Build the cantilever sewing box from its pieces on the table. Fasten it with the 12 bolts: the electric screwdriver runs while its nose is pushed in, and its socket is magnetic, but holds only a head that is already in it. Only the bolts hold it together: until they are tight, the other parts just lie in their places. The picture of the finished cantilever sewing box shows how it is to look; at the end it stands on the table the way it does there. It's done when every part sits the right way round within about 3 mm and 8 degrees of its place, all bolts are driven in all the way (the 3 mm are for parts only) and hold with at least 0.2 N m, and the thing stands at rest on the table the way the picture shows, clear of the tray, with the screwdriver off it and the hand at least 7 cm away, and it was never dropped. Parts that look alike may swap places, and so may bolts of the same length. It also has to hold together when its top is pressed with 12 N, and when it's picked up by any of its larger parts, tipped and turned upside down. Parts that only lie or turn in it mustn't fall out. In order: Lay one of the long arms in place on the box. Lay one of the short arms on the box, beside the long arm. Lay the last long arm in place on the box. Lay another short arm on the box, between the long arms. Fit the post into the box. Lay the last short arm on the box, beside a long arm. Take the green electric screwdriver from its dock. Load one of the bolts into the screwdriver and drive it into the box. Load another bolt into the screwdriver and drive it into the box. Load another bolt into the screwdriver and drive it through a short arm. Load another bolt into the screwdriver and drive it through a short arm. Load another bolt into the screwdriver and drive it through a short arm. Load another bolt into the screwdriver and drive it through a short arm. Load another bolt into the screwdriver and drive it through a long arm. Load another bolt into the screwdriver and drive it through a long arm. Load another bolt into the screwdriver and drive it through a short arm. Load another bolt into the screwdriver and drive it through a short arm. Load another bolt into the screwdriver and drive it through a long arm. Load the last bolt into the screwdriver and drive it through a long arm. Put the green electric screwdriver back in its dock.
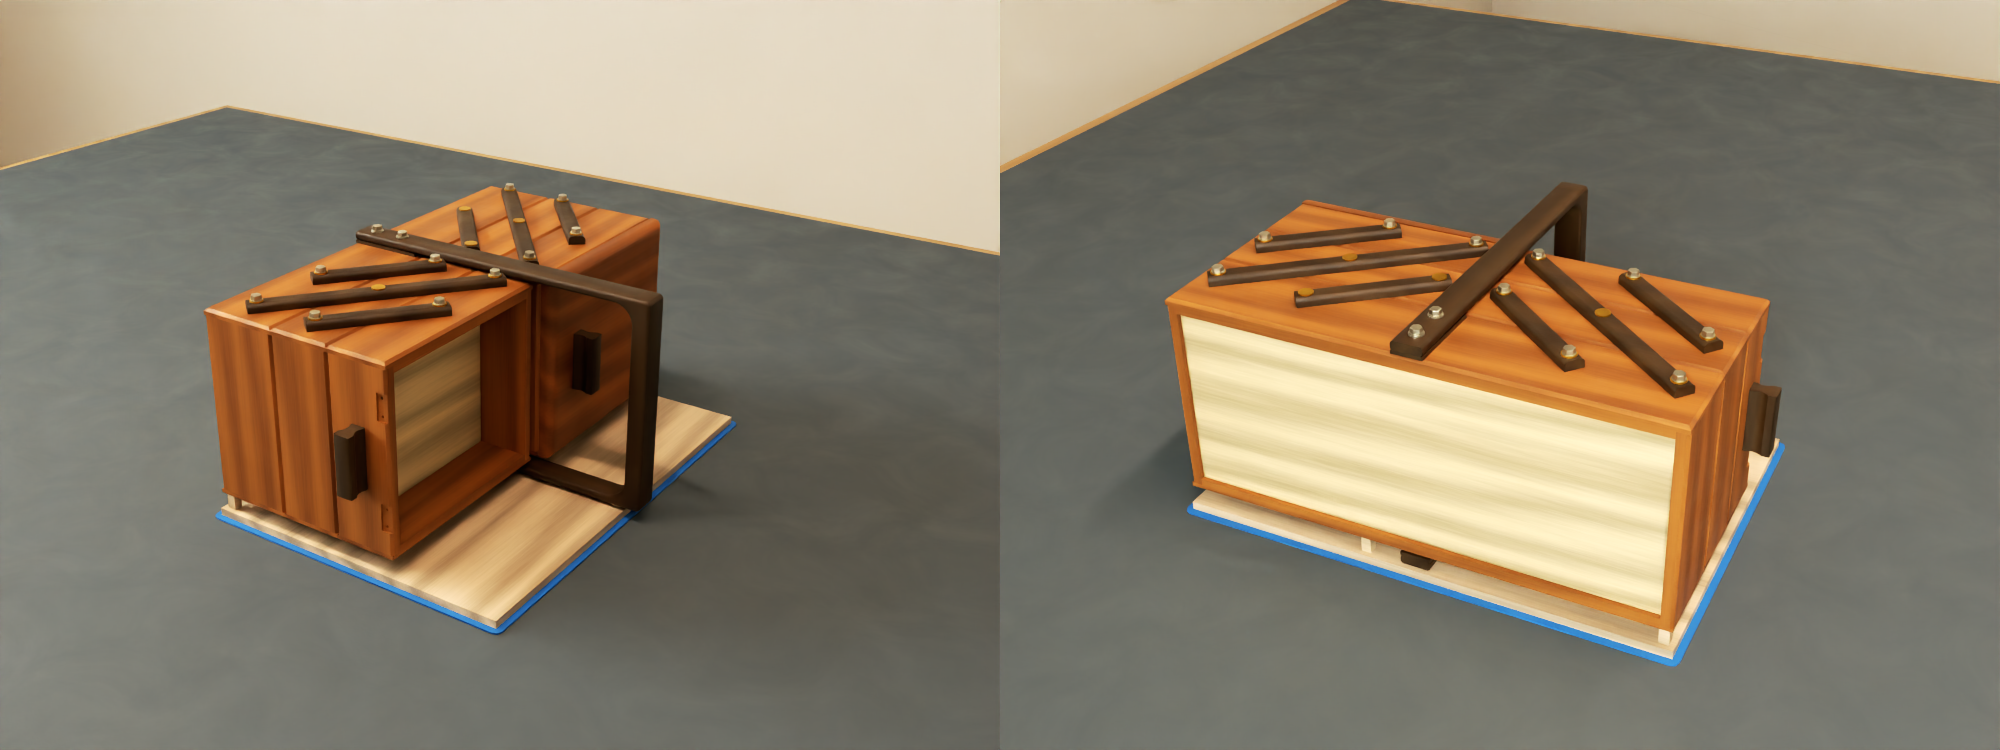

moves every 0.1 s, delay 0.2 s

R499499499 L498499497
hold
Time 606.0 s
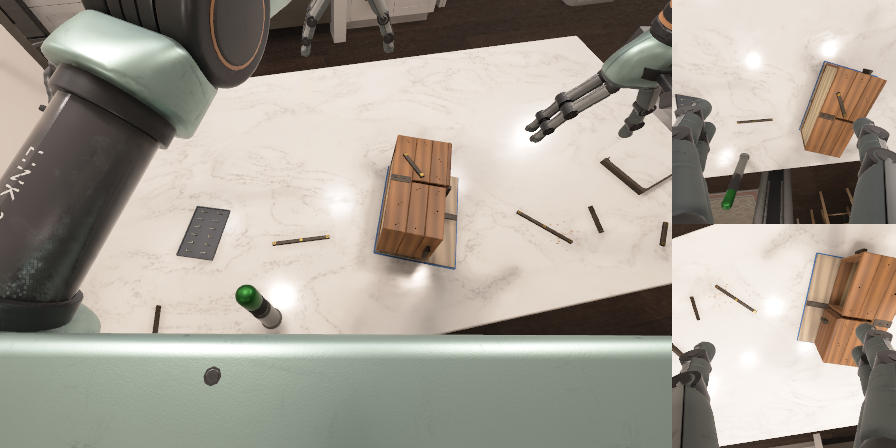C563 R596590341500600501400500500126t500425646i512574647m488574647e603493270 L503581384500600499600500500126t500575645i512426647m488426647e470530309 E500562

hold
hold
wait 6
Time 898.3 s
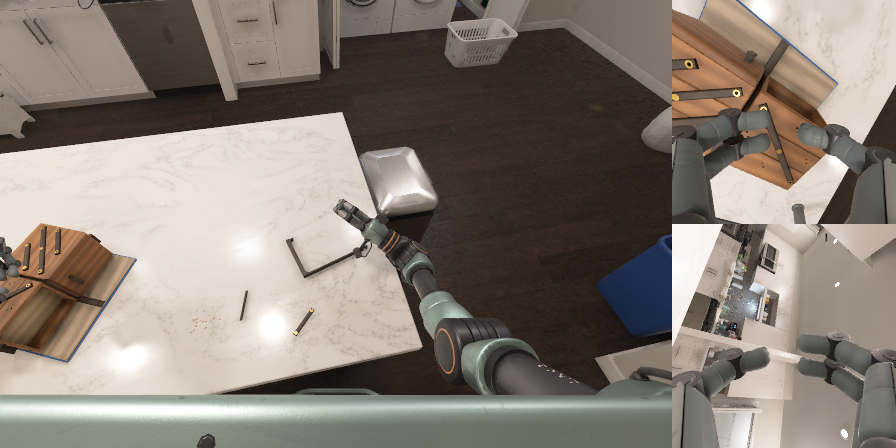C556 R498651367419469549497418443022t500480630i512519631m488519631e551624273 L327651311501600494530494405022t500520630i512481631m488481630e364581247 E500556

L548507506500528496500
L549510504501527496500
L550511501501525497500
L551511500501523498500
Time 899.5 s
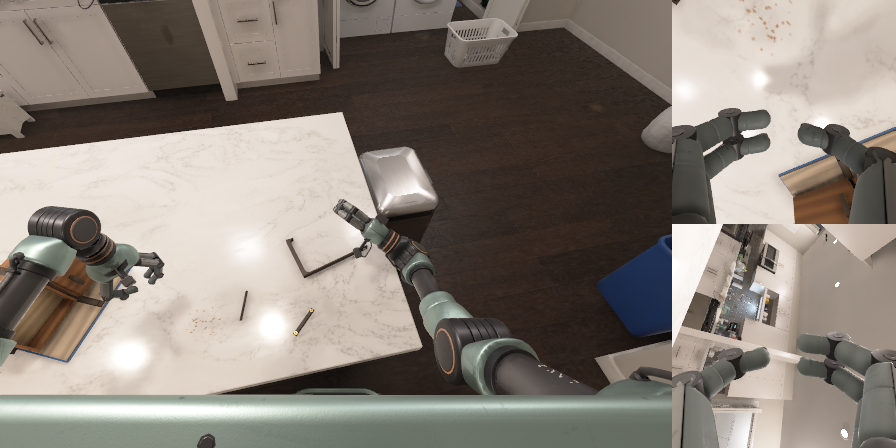C556 R498651367419469549497418443022t500480630i512519631m488519631e551624273 L385666315503600497432500427022t500520630i512481631m488481630e377604239 E500556

L550513499504523499500
L549512498503523499500
L547513498502522499500
L547514499502522499500
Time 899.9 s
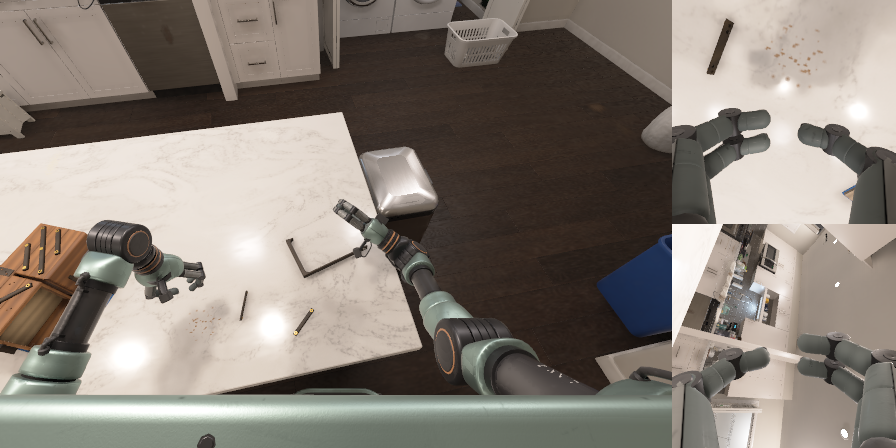C556 R498651367419469549497418443022t500480630i512519631m488519631e551624273 L408673315505600503410506458022t500520630i512481631m488481630e394619237 E500556

L545516500501521499500
L542519499500519499500
L534522498499516499500
L521524497499510499500
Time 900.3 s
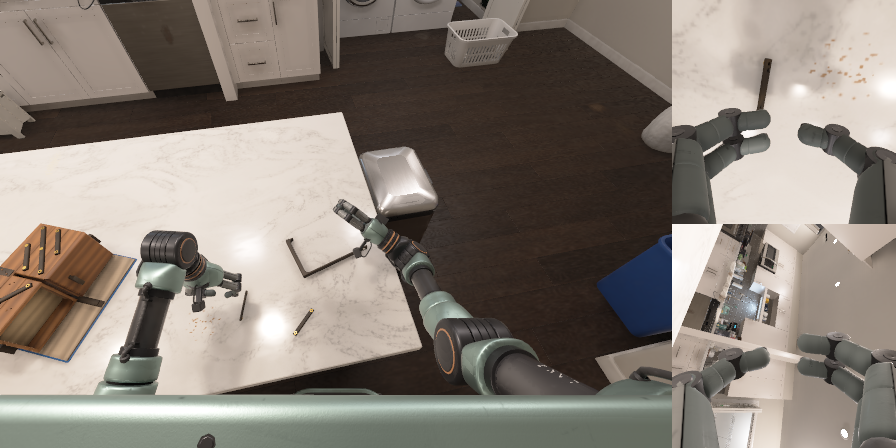C556 R498651367419469549497418443022t500480630i512519631m488519631e551624273 L428680315508600503401508489022t500520630i512481631m488481630e417630237 E500556

L510523496500505499500
L503519496
L500513498
hold
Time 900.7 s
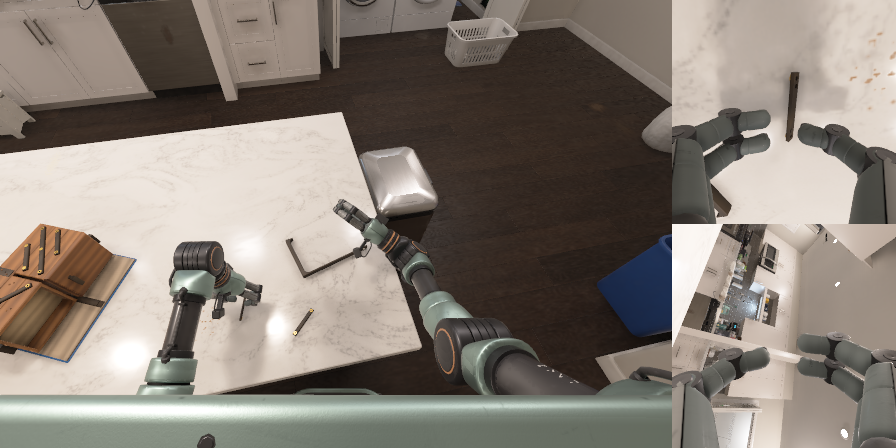C556 R498651367419469549497418443022t500480630i512519631m488519631e550624273 L435690314509600501400509502022t500520630i512481631m488481630e430632236 E500556

hold
hold
hold
hold
hold
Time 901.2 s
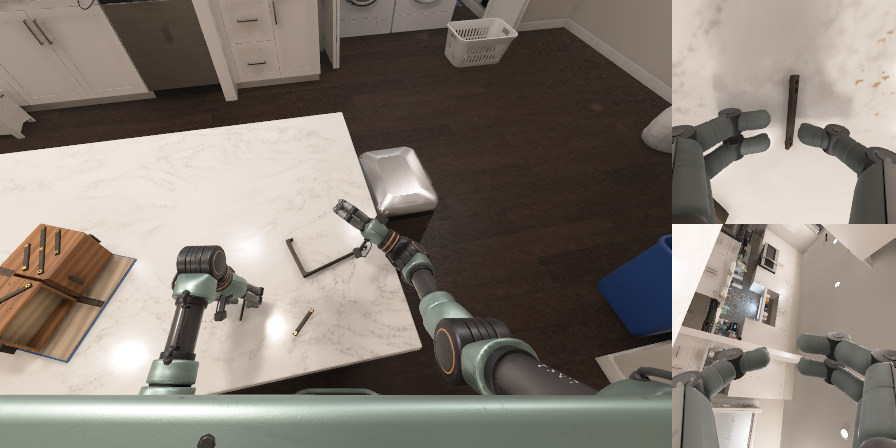C556 R498651367419469549497418443022t500480630i512519631m488519631e551624273 L435692314510600501400509502022t500520630i512481631m488481630e430632236 E500556

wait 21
L500500499
L498501498
L497501497
L497501498
L497502499
L498503499
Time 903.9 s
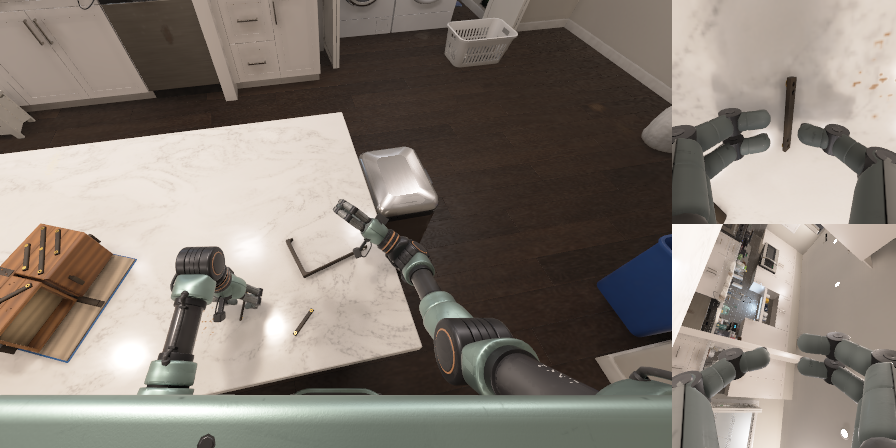C556 R498651367419469549497418443022t500480630i512519631m488519631e551624273 L435693314510600501400509502022t500520630i512481631m488481630e430632236 E500556

L499503498
L500504498
L500505499
L500505499
